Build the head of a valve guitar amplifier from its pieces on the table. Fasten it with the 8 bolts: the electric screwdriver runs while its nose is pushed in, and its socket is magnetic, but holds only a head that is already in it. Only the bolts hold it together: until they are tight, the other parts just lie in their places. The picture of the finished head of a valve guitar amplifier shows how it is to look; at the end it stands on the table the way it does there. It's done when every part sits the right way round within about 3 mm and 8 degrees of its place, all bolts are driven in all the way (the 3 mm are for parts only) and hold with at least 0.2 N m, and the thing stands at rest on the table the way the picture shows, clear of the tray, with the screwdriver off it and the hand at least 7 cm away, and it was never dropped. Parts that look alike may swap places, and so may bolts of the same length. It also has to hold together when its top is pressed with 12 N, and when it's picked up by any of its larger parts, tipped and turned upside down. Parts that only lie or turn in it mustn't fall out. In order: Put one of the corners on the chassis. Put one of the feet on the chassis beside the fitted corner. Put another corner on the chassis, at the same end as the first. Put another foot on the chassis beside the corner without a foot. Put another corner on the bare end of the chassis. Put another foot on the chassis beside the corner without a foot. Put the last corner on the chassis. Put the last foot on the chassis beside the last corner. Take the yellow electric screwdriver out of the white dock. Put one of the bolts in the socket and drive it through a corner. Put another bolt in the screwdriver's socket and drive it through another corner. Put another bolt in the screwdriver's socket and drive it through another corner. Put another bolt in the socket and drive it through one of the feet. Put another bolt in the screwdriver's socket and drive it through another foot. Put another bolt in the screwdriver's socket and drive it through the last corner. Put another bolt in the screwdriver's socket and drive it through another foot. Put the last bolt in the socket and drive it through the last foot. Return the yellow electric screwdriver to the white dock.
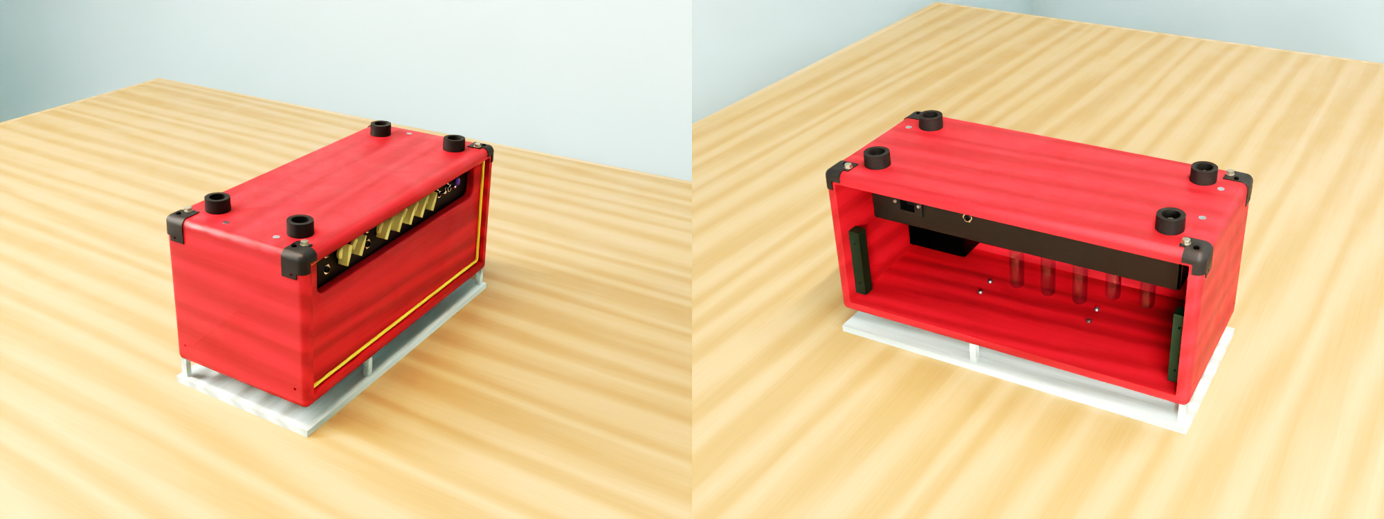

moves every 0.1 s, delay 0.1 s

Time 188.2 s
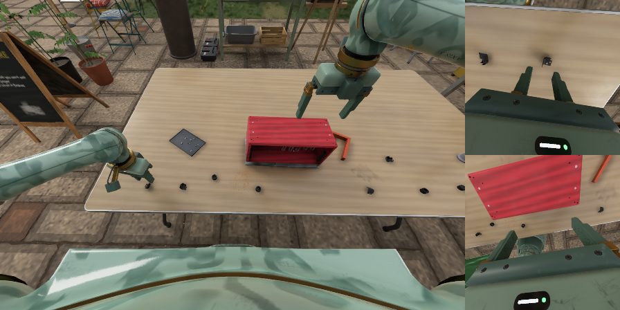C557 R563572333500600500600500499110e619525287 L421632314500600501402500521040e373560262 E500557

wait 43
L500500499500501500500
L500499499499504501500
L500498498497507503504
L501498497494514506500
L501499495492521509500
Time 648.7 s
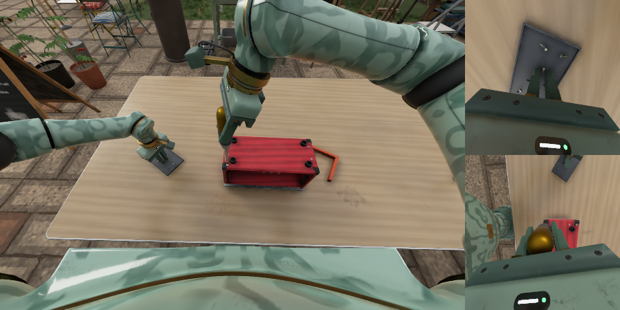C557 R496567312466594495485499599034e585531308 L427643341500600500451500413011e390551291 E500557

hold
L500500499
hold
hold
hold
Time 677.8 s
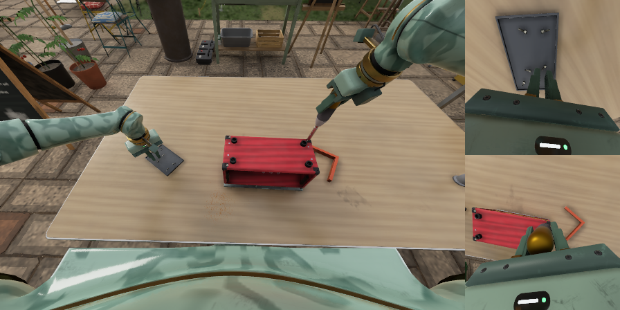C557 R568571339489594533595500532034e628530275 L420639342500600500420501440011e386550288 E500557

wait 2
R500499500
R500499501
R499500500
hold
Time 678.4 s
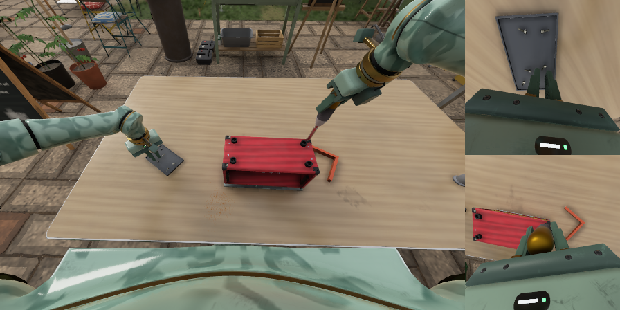C557 R568571339489594532595500532034e628530275 L420639342500600501420501440011e386550288 E500557

R500500498
R501499498
R501499499
R501500501
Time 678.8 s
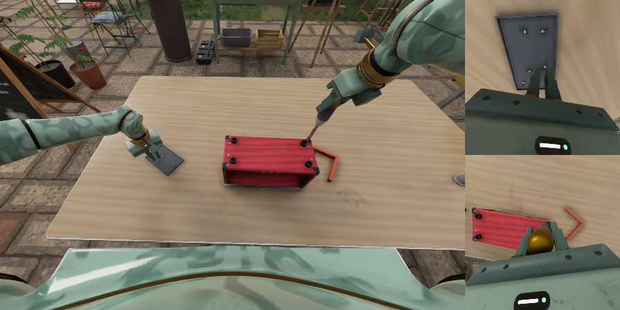C557 R568571339489594533595500532034e629530274 L420639342500600500420501440011e386550288 E500557

R500499501
R499499500
R499499499
R500499498
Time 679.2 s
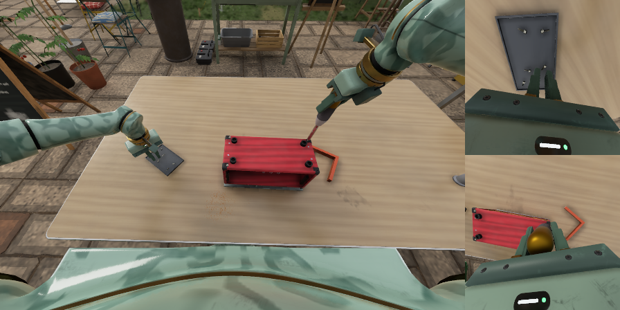C557 R568571339489594532595500532034e628530275 L420639342500600500420501440011e386550288 E500557

hold
R501500500
hold
R499499500
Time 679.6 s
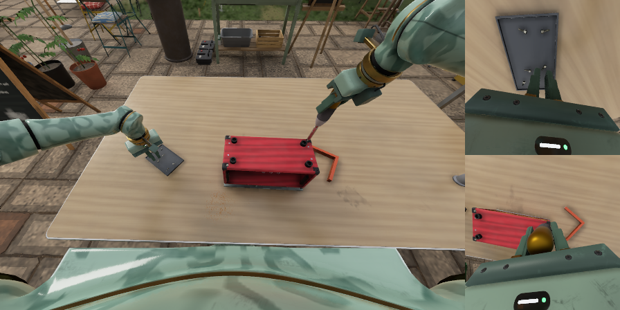C557 R568571339489594533595500532034e629530274 L420639342500600501420501440011e386550288 E500557

hold
R499499499
R500499499
hold
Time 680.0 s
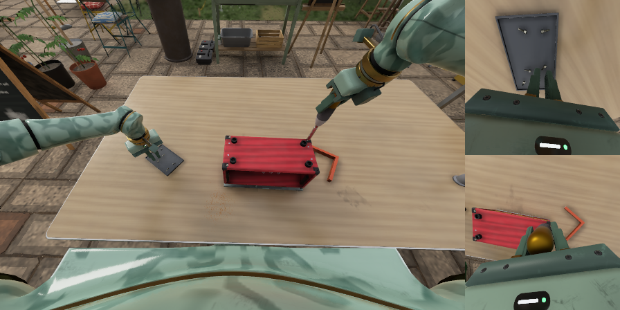C557 R568571339490594533595499532034e628530275 L420639342500600500420501440011e386550288 E500557

hold
R500500499
hold
hold
hold
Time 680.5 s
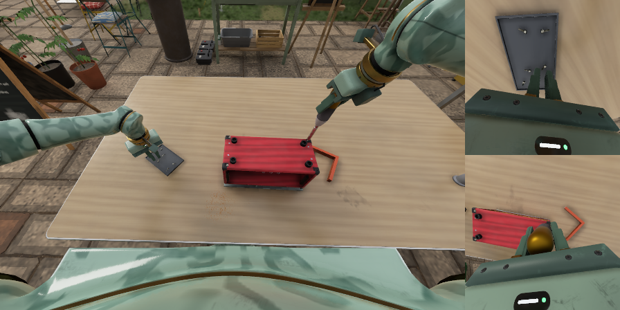C557 R568571339489594533595500532034e628530275 L420639342500600501420501440011e386550288 E500557

hold
Re499510502
R500500500
R500499501
R500499502
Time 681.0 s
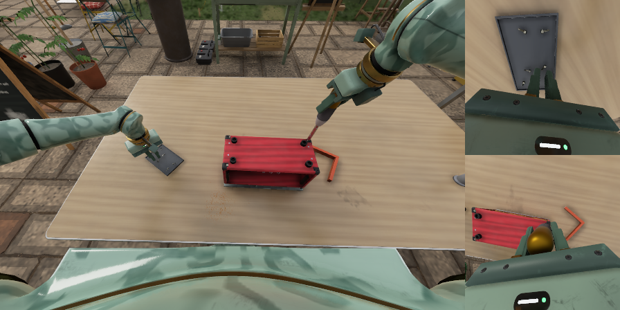C557 R568571339489594533595500532034e628532275 L420639342500600500420501440011e386550288 E500557

R499499501
R499499499
R500498497
R501498497
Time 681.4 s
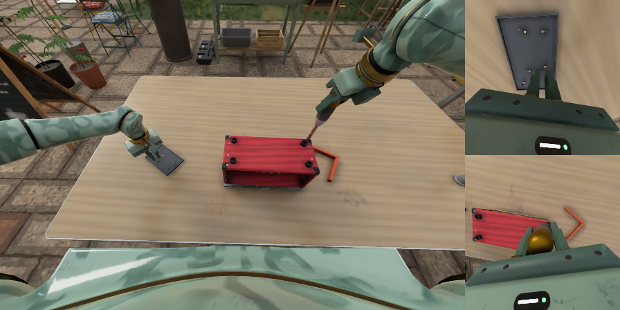C557 R568571339489594532595500532034e628532275 L420639342500600500420501440011e386550288 E500557

R502499498
R502500499
R501500500
R500500501
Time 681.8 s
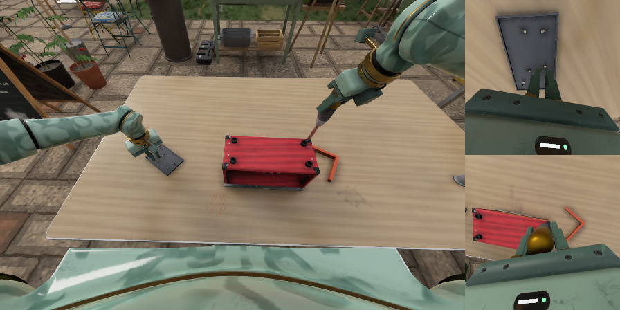C557 R568571339489594533595500532034e629533274 L420639342500600500420501440011e386550288 E500557

R499499501
R499499500
R498499499
R498500498
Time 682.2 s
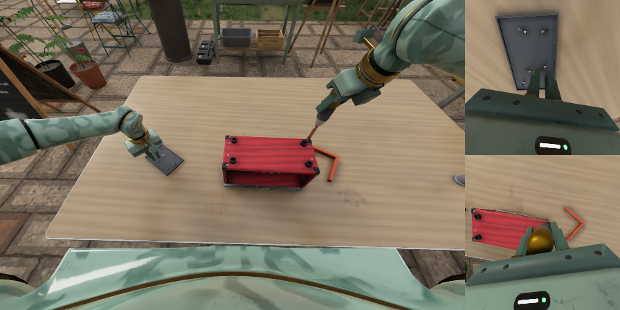C557 R568571340489594533595500532034e628533275 L420639342500600500420501440011e386550288 E500557

R500500498
R501500498
hold
R501500499
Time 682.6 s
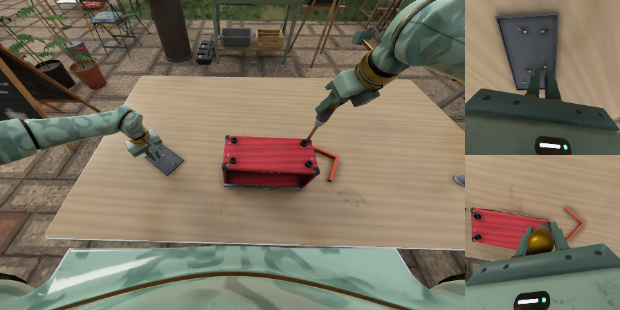C557 R568572339489594533595500532034e628533275 L420639342500600500420501440011e386550288 E500557

hold
hold
hold
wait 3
Re499505501
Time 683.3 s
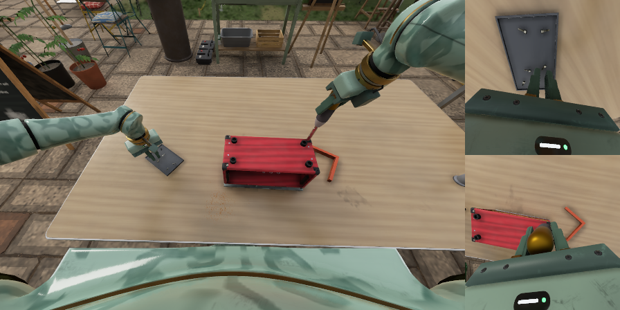C557 R568572339489594533595500532034e628533275 L420639342500600500420501440011e386550288 E500557

hold
R500500499
hold
R500502499
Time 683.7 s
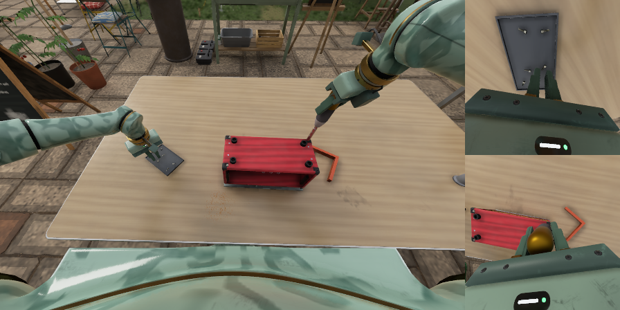C557 R568572339489594533595500532034e628535275 L420639342500600501420501440011e386550288 E500557

R500503500
R500504500
R500504500
R500504499
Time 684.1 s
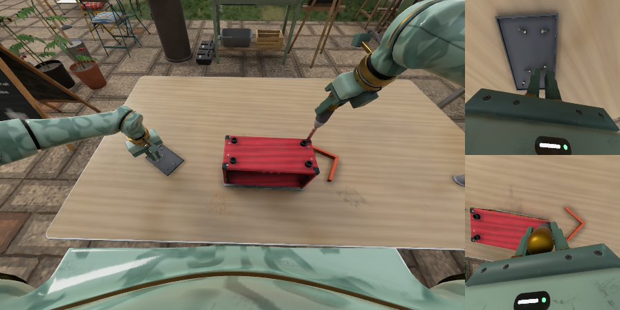C557 R568573339489594533595500532034e628535275 L420639342500600501420501440011e386550288 E500557

R500504499
hold
hold
R500504499
